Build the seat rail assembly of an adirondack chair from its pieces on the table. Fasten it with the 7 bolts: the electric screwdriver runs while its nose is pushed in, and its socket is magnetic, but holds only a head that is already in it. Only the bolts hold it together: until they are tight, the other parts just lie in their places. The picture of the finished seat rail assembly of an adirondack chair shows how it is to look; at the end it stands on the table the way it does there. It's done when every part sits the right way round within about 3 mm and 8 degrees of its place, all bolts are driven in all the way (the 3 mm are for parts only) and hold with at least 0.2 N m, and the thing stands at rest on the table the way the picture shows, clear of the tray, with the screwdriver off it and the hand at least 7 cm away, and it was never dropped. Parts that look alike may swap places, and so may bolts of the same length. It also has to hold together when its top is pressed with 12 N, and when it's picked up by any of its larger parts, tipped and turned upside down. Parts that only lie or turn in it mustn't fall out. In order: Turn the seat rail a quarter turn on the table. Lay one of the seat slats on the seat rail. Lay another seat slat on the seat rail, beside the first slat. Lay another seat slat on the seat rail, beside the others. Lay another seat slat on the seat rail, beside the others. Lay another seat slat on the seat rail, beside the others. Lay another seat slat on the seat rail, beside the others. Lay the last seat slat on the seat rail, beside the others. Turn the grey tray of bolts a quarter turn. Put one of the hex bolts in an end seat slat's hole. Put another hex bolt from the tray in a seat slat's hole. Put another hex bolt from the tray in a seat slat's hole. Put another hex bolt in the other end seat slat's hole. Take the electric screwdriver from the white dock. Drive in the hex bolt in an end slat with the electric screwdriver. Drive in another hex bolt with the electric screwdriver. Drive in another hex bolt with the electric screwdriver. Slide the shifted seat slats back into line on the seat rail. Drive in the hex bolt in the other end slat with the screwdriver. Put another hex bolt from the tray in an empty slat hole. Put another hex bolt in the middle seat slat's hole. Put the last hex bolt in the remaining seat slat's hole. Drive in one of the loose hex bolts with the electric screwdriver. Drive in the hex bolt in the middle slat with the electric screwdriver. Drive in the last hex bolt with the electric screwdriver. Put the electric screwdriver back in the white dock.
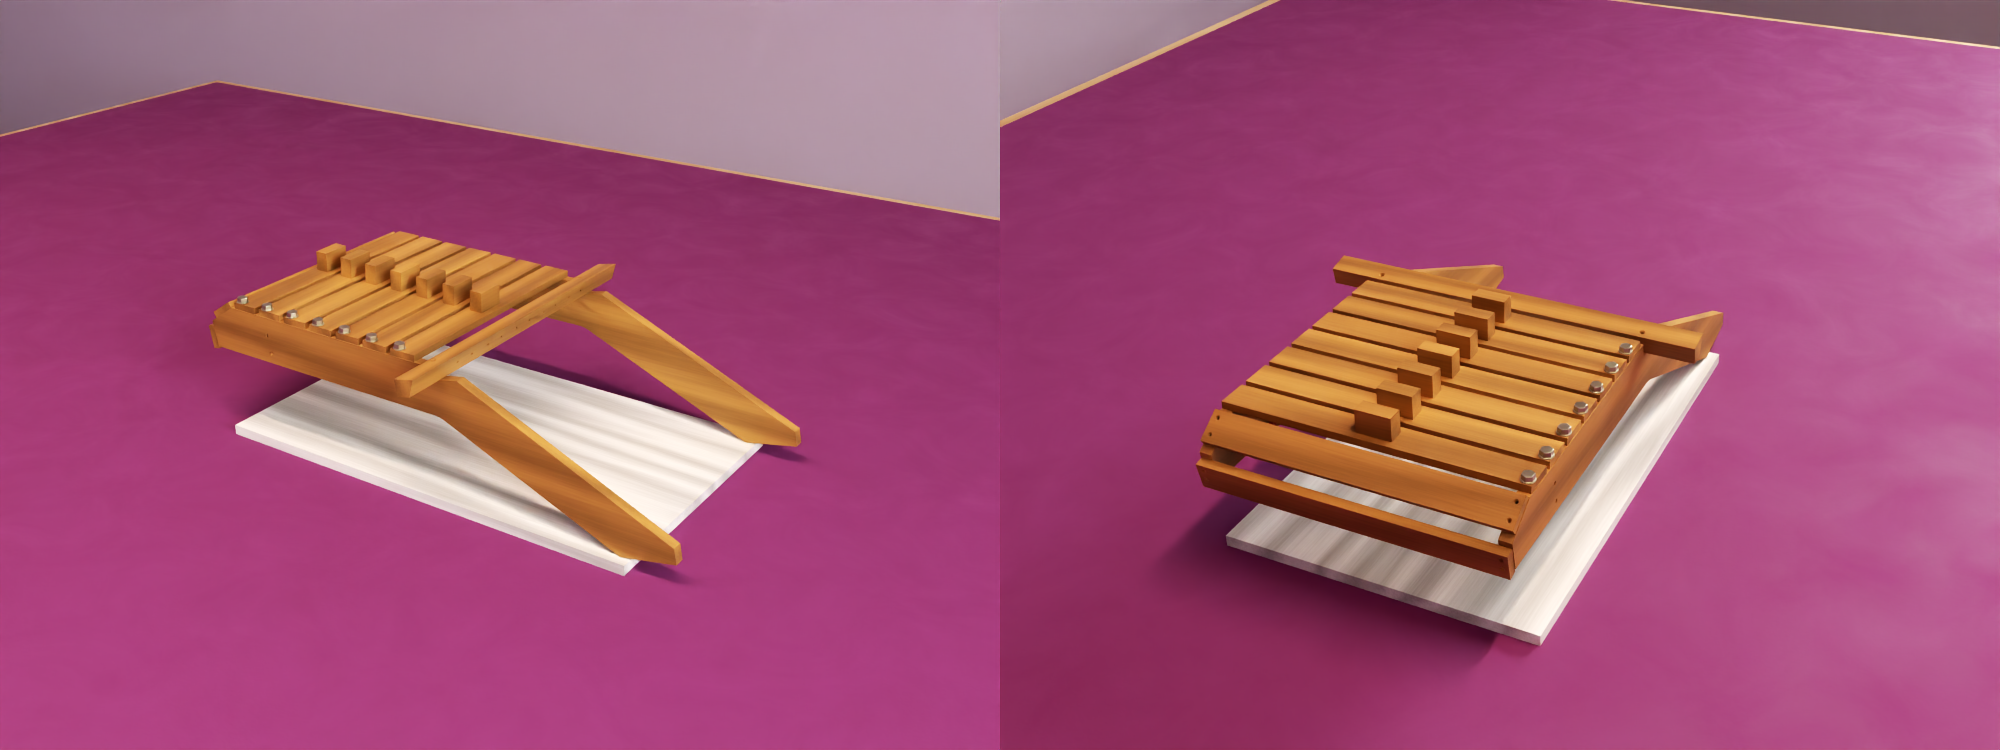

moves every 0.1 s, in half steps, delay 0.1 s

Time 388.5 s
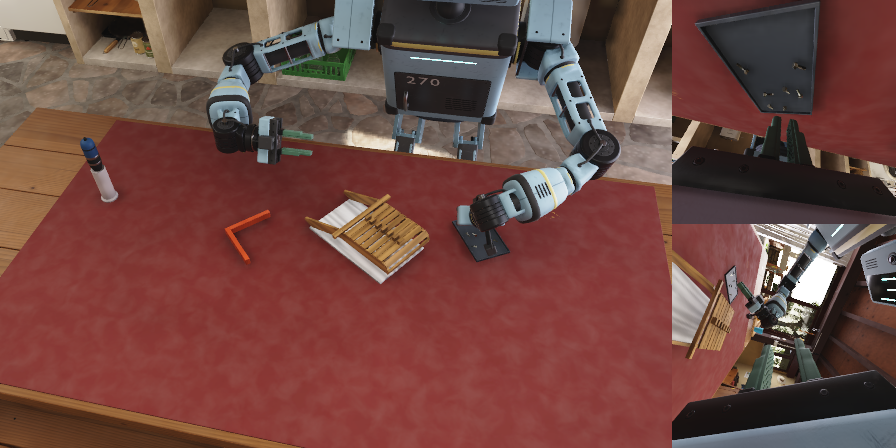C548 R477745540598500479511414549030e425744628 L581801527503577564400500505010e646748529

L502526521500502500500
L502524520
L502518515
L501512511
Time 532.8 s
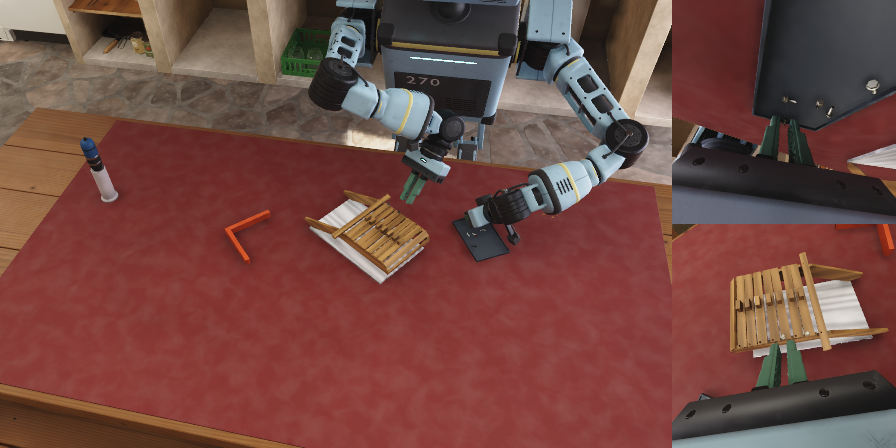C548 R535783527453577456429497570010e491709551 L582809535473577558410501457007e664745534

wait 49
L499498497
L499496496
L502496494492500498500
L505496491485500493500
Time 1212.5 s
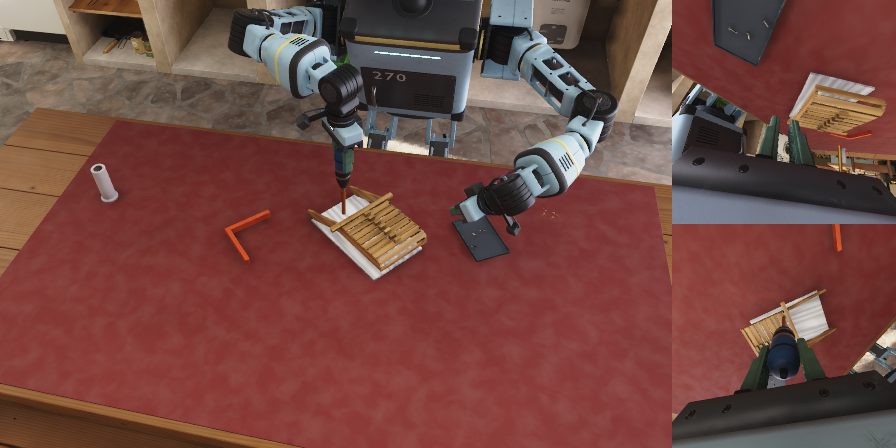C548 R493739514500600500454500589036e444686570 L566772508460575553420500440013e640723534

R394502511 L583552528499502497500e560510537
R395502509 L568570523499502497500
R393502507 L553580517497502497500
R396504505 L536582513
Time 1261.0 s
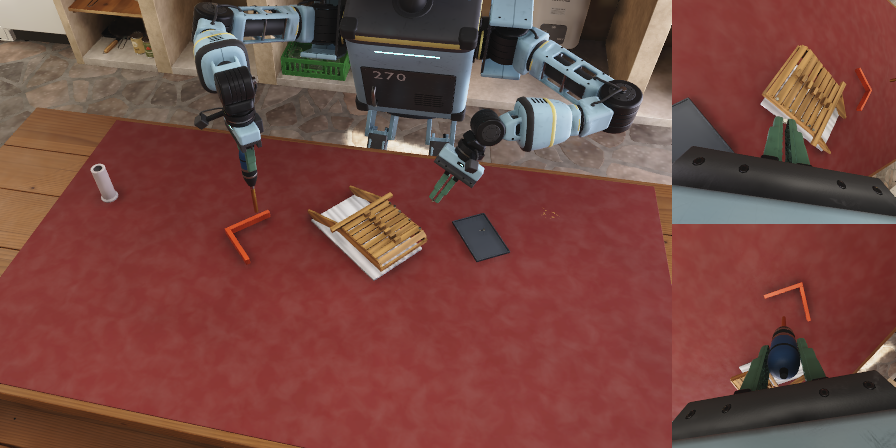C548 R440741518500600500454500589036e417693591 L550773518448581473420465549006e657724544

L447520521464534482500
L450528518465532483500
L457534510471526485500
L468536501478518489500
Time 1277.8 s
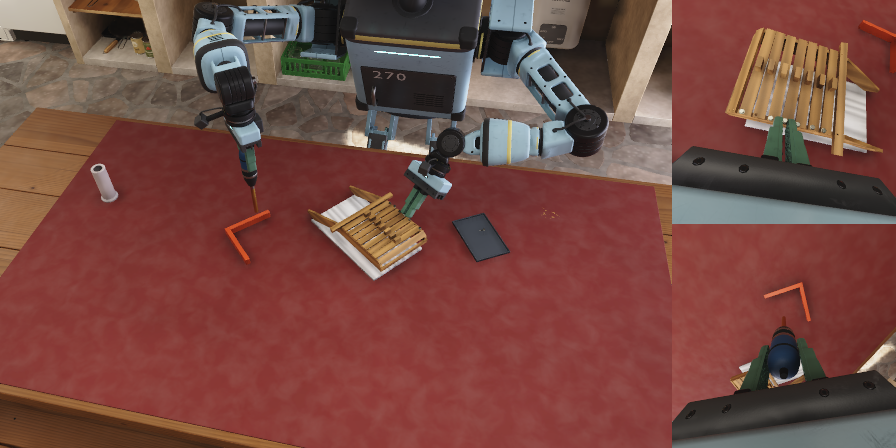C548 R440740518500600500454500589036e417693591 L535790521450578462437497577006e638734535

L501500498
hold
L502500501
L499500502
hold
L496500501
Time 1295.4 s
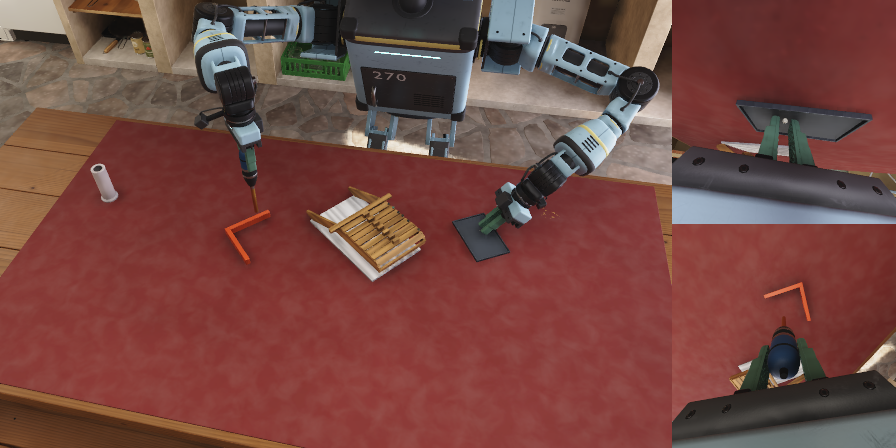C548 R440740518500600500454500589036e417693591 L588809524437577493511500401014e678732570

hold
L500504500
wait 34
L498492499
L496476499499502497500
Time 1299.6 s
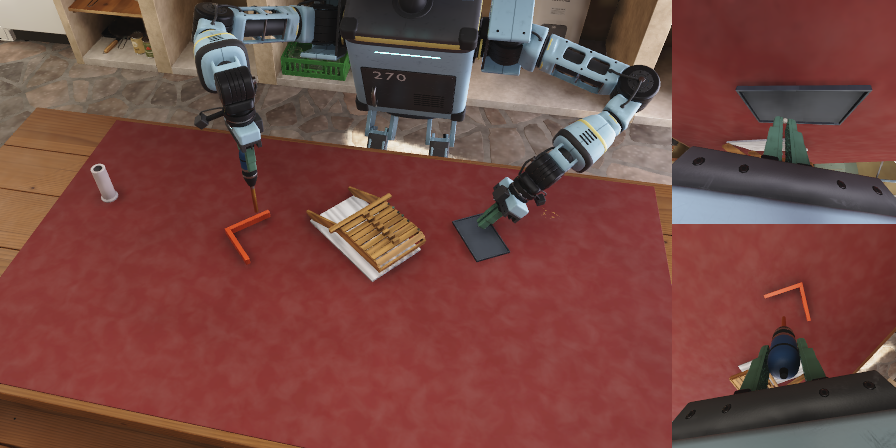C548 R440740518500600500454500589036e417693591 L585803523438578491501490401006e678731570

L464474493457542489500
L466478494457544489500
L467480492457546489500
L467478492458546487500
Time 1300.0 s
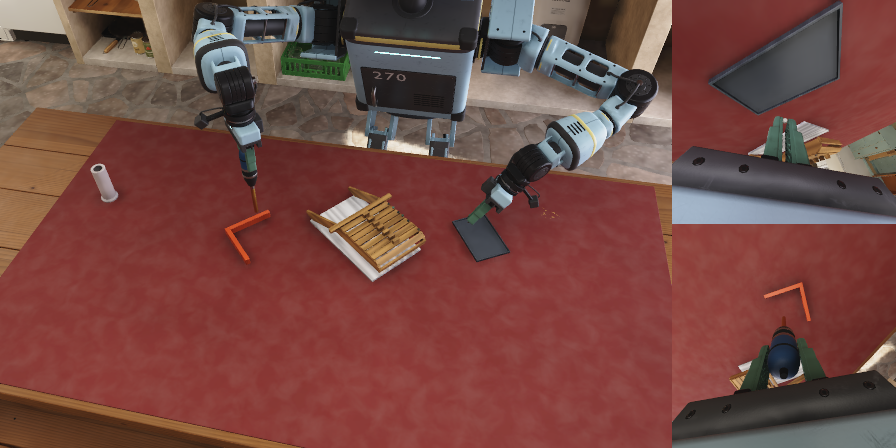C548 R440740518500600500454500589036e417693591 L577797522440579486469461413006e675732566

L467480492456544486500
L469482492457544484500e481496473
L471482493457544484500
L471482491457546483500
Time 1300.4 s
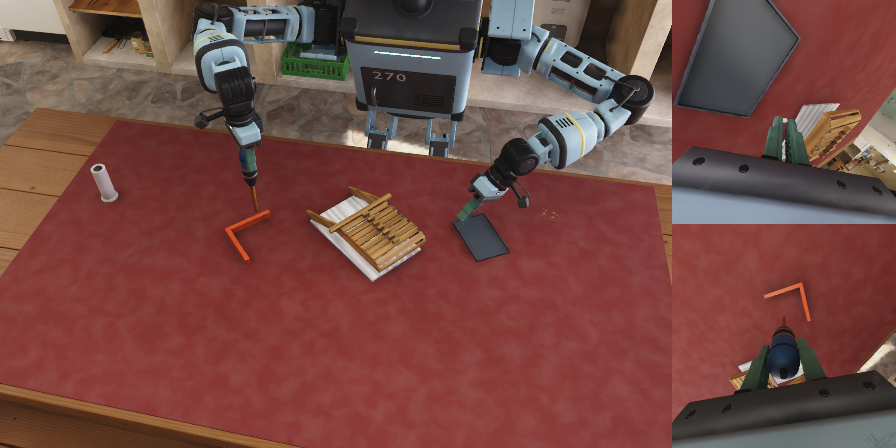C548 R440740518500600500454500589036e417693591 L570793520442579481439442445006e671732560

L468484494459546483500
L468484494459546483500
L468484494458546481500
L469482492458544479500
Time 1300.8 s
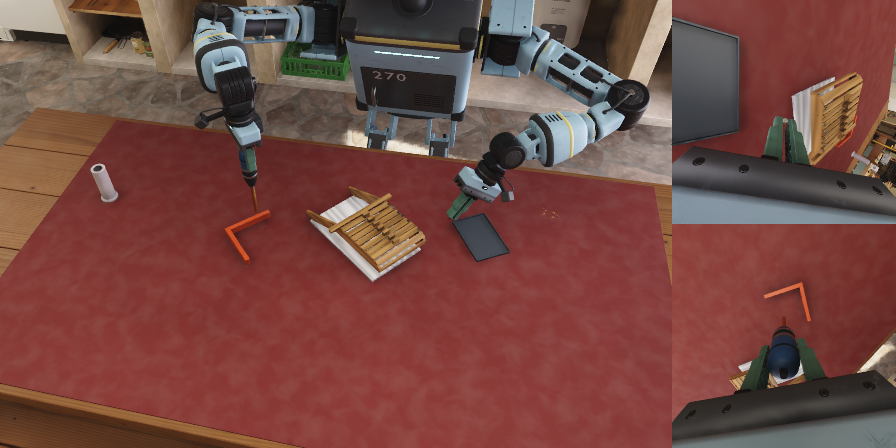C548 R440741518500600500454500589036e417693591 L564790519444579475420440490006e667732555

L471480493458544479500e473488471
L469482492460544479500
L467482492461544477500
L467484492461544477500
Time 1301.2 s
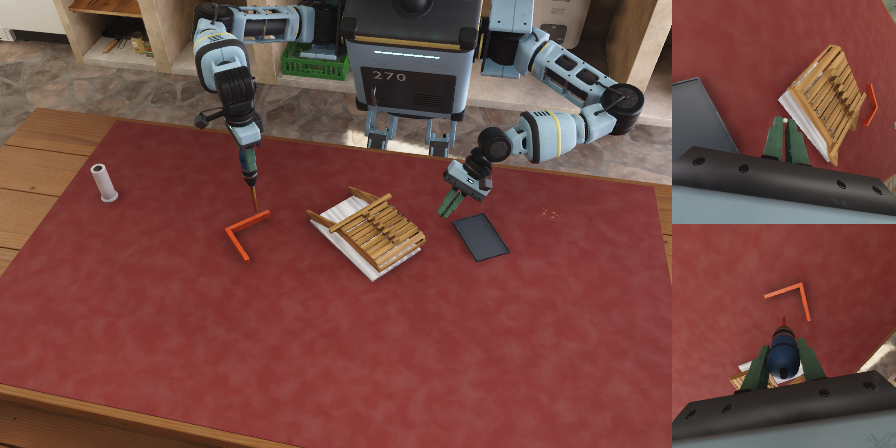C548 R440740518500600500454500589036e417693591 L557786517447579469417457534006e661730549

L461484490463542478500
L457484489465540477500
L457486491469534480500
L461494490476528484500e457484470
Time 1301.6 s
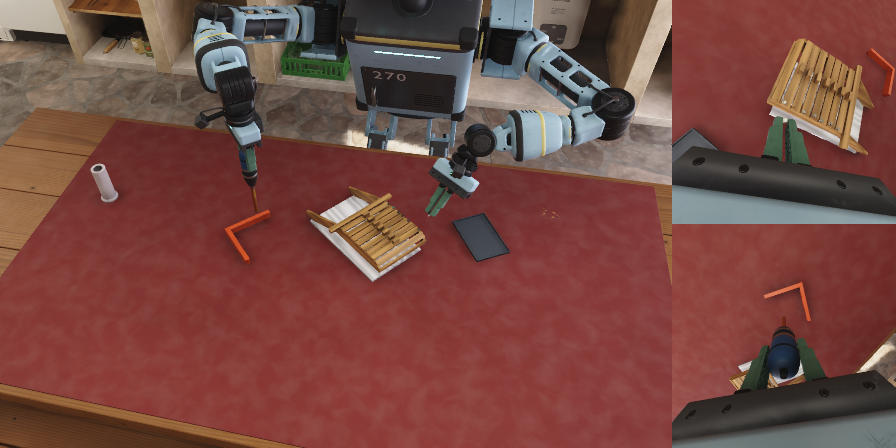C548 R440740518500600500454500589036e417693591 L549782515449578464429485569006e653728541

L469508491486516491500
L481520492495506496500
L491516495
hold
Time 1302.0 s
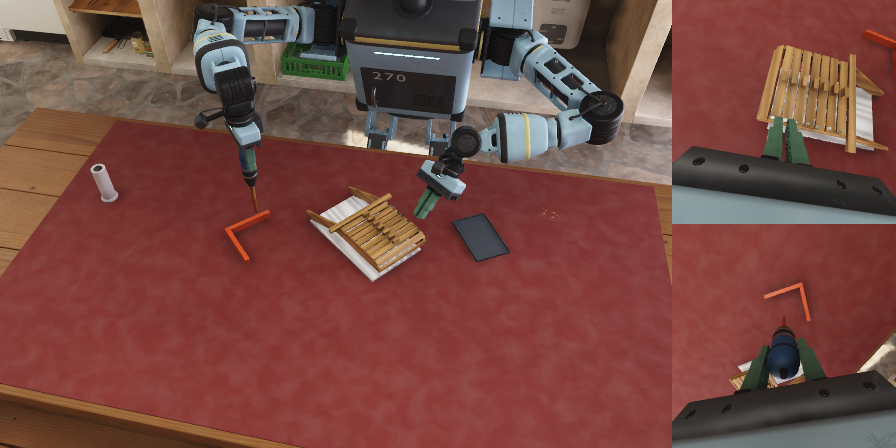C548 R440740518500600500454500589036e417693591 L542784513450578462438499579006e645727537

hold
hold
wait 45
L500504500
L496512499500502500500
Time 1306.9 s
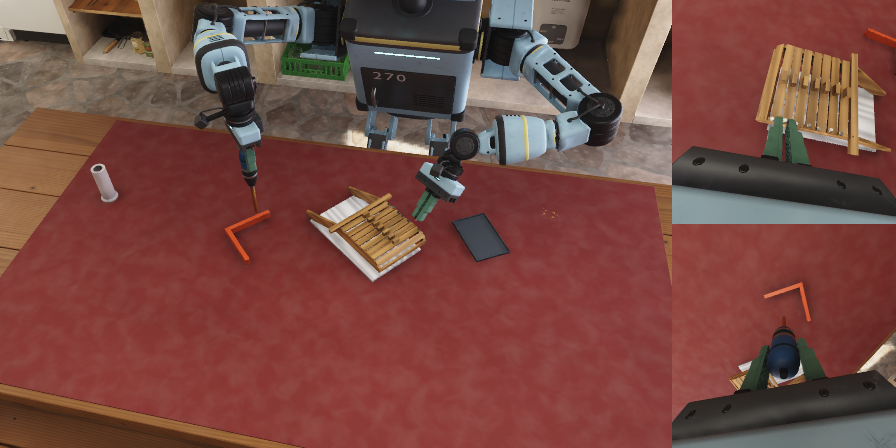C548 R440740518500600500454500589036e417693591 L542785513450578462438499579006e645727536

L496516499
L496512499
L498508499
L500508500
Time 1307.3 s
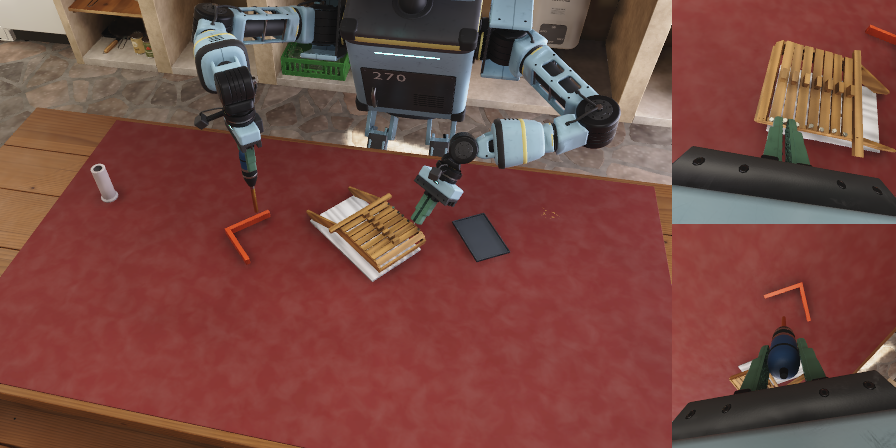C548 R440740518500600500454500589036e417693591 L541787512450578462439499579006e644729536

L500508500
hold
L500502500
L499502502
hold
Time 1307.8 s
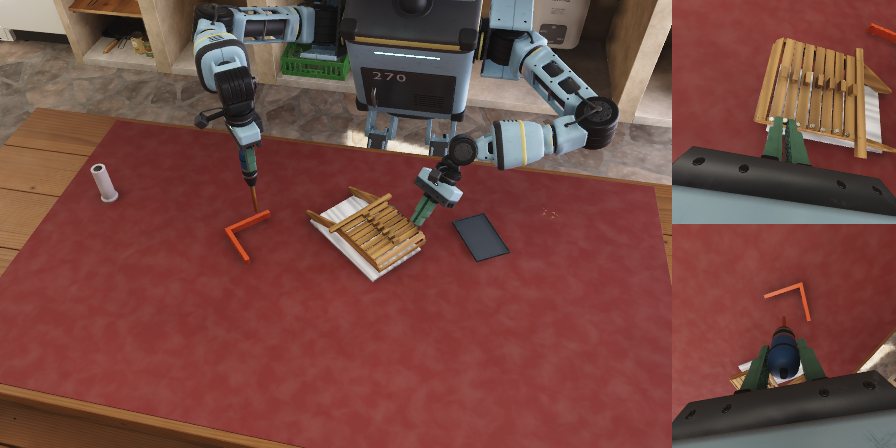C548 R440740518500600500454500589036e417693591 L541788512450578462439499579006e644730536

hold
L498500499
hold
L501500498
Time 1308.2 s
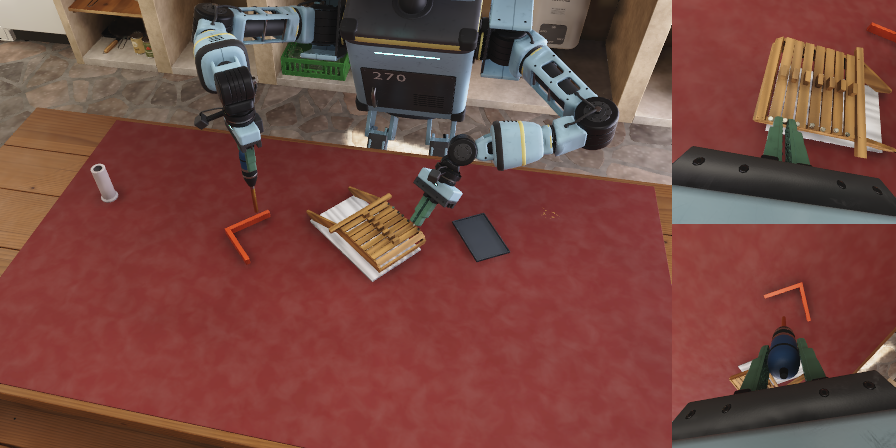C548 R440741518500600500454500589036e417693591 L541789513450578462439499579006e643730536

L504500499
L504500501
L499500504
hold
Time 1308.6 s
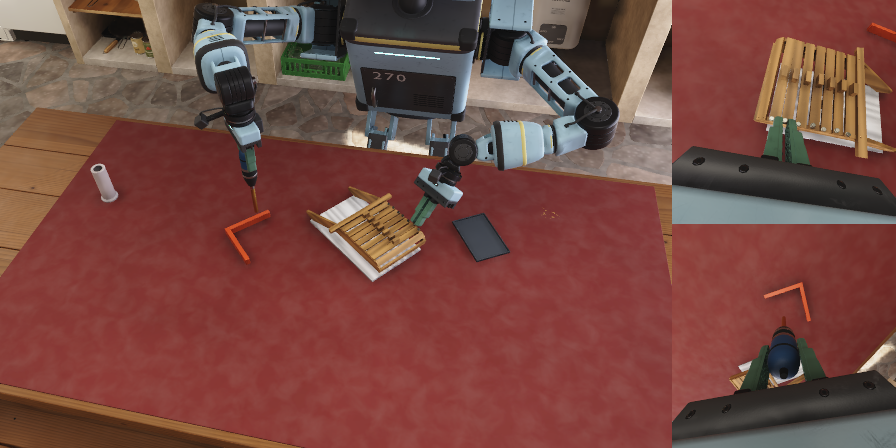C548 R440740518500600500454500589036e417693591 L541789512450578462439499579006e644730536

L496500499
hold
L501500496
hold
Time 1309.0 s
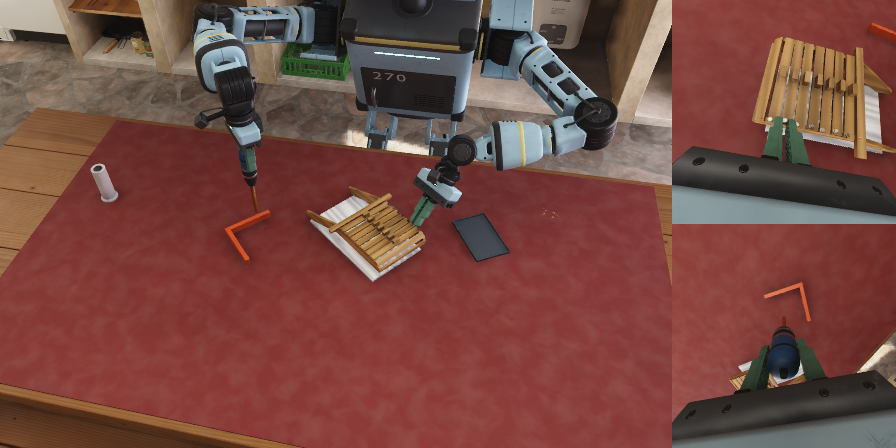C548 R440740518500600500454500589036e417693591 L540789512450578462439499579006e643730536

L504500499
L503500503
L501500504
hold
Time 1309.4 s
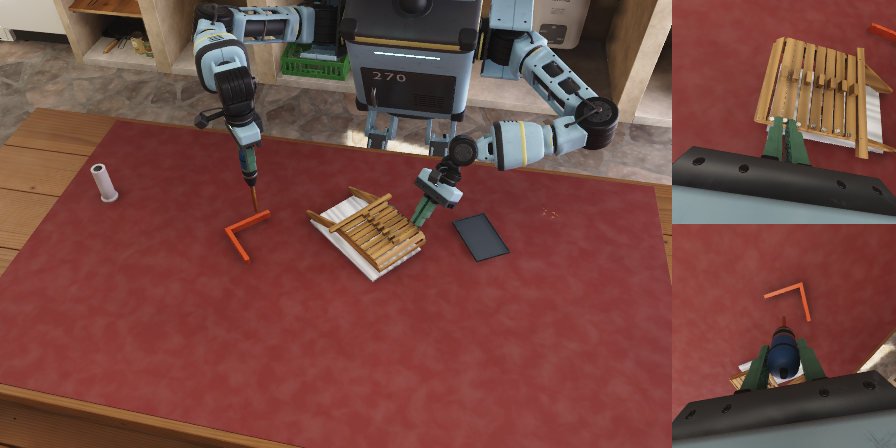C548 R440740518500600500454500589036e417693591 L541789512450578462439499579006e644730536

hold
hold
hold
L500500500
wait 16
L500502500
L497502501
L497504501
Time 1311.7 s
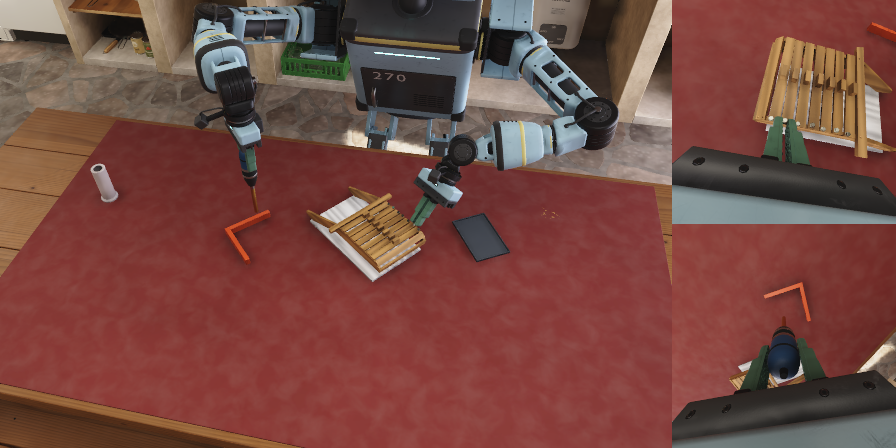C548 R440740518500600500454500589036e417693591 L541789513450578462439499579006e644730536

L497506501
hold
hold
L500502500
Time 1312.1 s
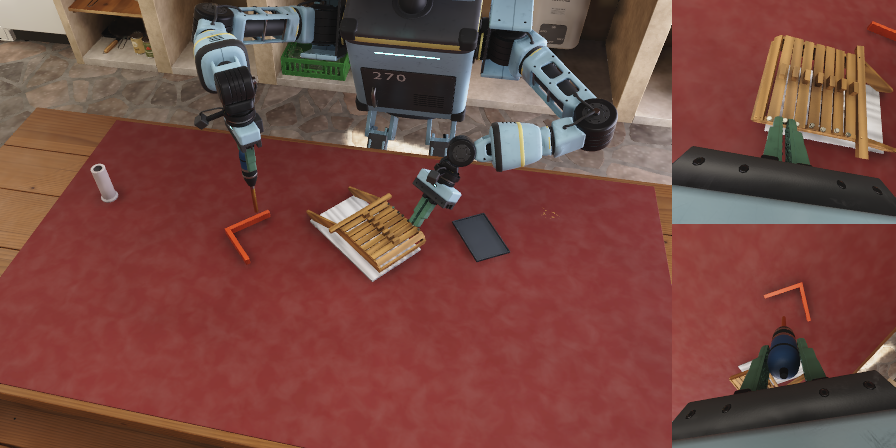C548 R440740518500600500454500589036e417693591 L540790513450578462439499579006e643731536

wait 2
L498502499
hold
L499502497
L501504498
L503504499
hold
L502504501
L500504500
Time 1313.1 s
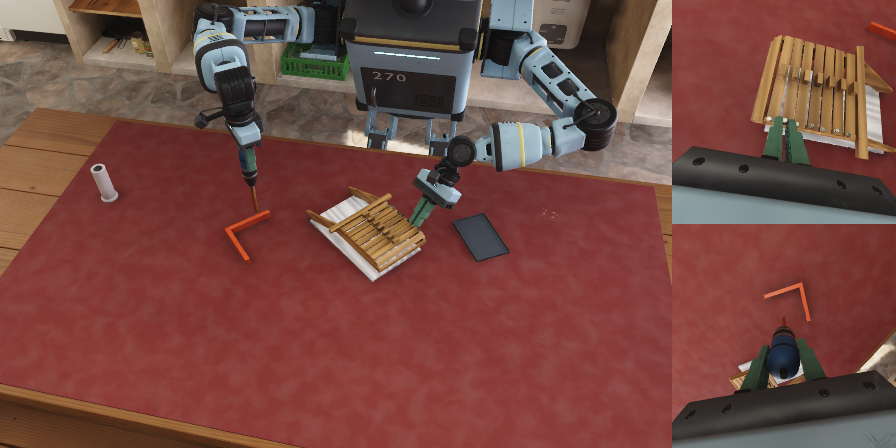C548 R440740518500600500454500589036e417693591 L540790513449577462439499579006e643731536

L497506501501500498500
L498506499
L499506497
L501506496
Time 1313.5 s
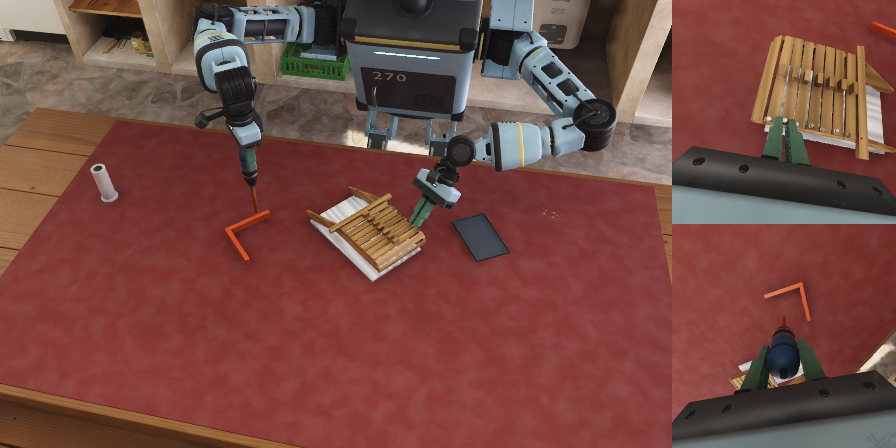C548 R440740518500600500454500589036e417693591 L540790513450578462439500579006e643731536

L503506497
L503506499
L502506501
hold
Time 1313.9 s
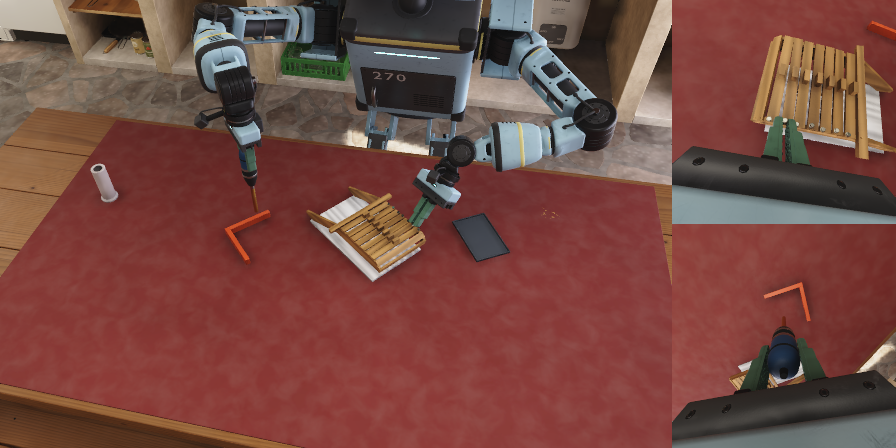C548 R440740518500600500454500589036e417693591 L540790513450578462439499579006e643731536

L501506498
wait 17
L501504498
L501500498
L501496498
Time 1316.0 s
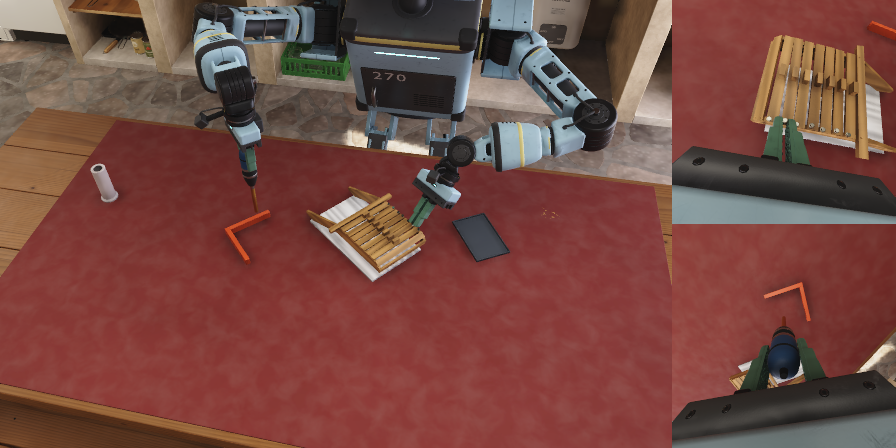C548 R440740518500600500454500589036e417693591 L540790513450578462439499579006e643731536

hold
L500498500
L502502501
L502504501
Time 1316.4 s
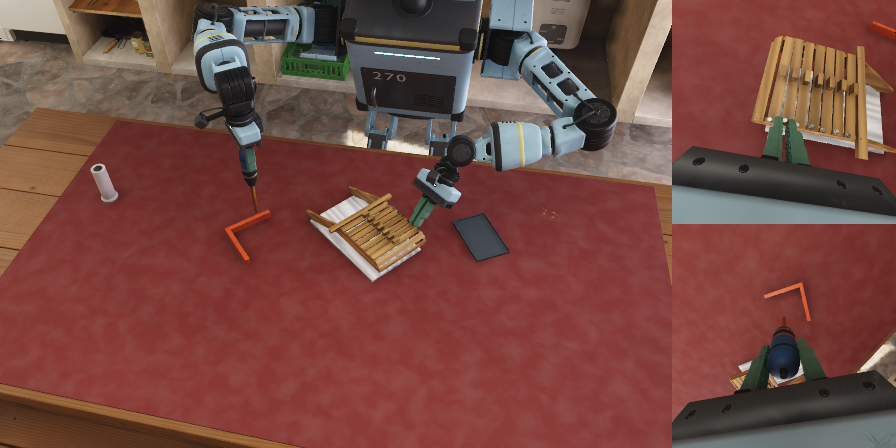C548 R440740518500600500454500589036e417693591 L540790512450578462439499579006e643731536

L500504500
hold
L499504502
hold
L497504501
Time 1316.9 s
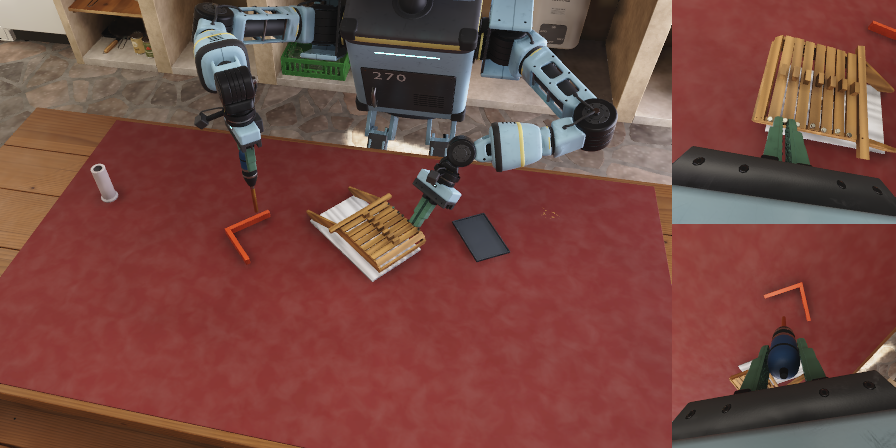C548 R440740518500600500454500589036e417693591 L540790512450578462439500579006e643731536

L498504499
hold
L501504498
hold
L502504501
L499504502500500500500
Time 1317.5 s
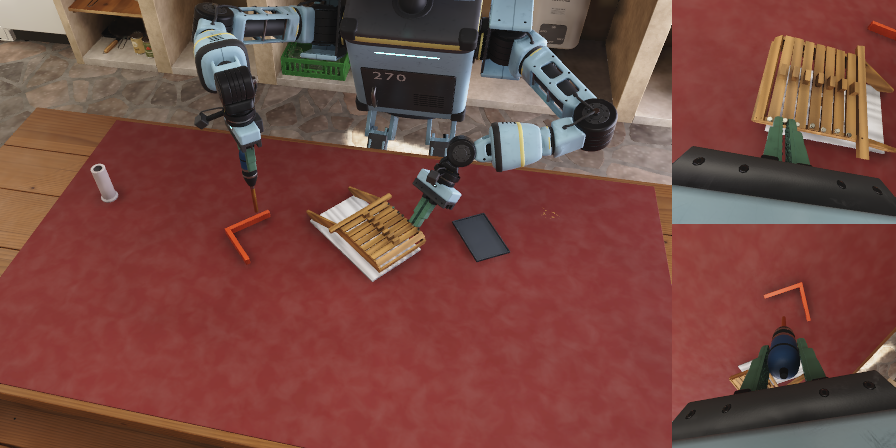C548 R440740518500600500454500589036e417693591 L540790513450578462439499579006e643731536

hold
L497504501
hold
L498504499
L503504499
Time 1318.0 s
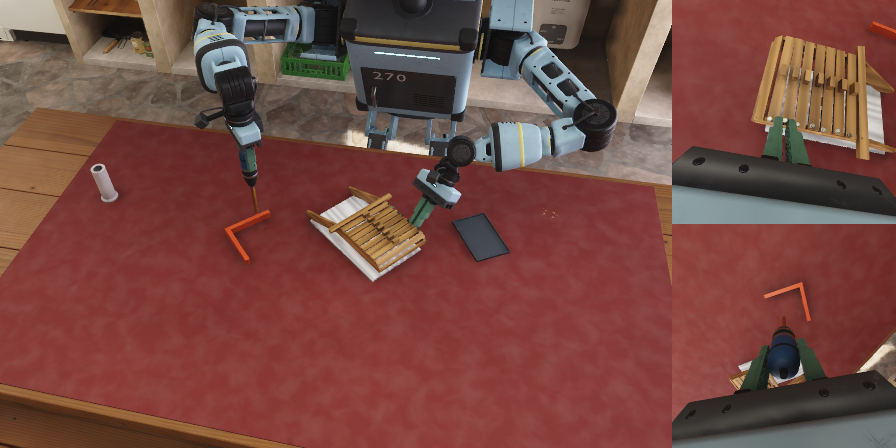C548 R440740518500600500454500589036e417693591 L540790513450577462439500579006e643731536

hold
L504504501
L501504503
L499504504
